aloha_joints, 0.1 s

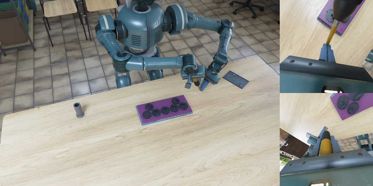R joints 96 -2 -89 69 -65 70 -87, 436 176 223, -17 47 -87, -45 -82 -36, 30. L joints 49 74 -58 117 91 -66 147, 405 263 87, 14 -40 -91, -94 -34 0, 2. Torso joints 335. Base. Camera 1074 -352 1031, -61 20 -77, 31 95 1
[0.858, 1.297, -1.015, 2.041, 1.583, -1.156, 2.563, 0.01, 1.681, -0.030, -1.550, 1.212, -1.133, 1.223, -1.515, 0.27, 0.335, 0.000, 0.000, 0.000]

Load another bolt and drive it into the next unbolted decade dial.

[0.861, 1.296, -1.012, 2.042, 1.585, -1.161, 2.566, 0.00, 1.675, -0.027, -1.538, 1.218, -1.148, 1.227, -1.610, 0.00, 0.335, 0.000, 0.000, 0.000]
